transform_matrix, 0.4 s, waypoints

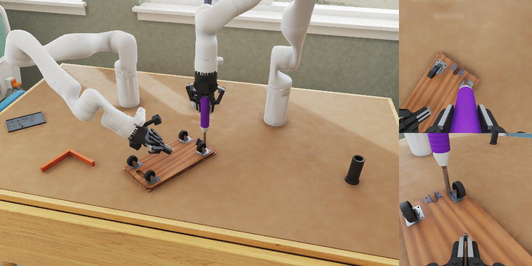R 431 -41 61, -26 72 -64, 94 34 0, 2. L 339 82 200, -1 0 -100, 0 100 0, 37. Camera 1430 303 868, -80 -18 -57, -22 98 0
right matrix: -0.219 0.940 -0.263 0.431 0.601 0.342 0.722 -0.041 0.769 0.000 -0.640 0.061; gripper: 0.002
left matrix: -1.000 -0.003 -0.005 0.339 -0.003 1.000 -0.005 0.082 0.005 -0.005 -1.000 0.200; gripper: 0.037

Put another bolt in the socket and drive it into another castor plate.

right matrix: -0.217 0.941 -0.260 0.430 0.603 0.339 0.722 -0.037 0.767 0.000 -0.641 0.040; gripper: 0.000
left matrix: -1.000 -0.002 -0.002 0.339 -0.002 1.000 -0.006 0.082 0.002 -0.006 -1.000 0.196; gripper: 0.027
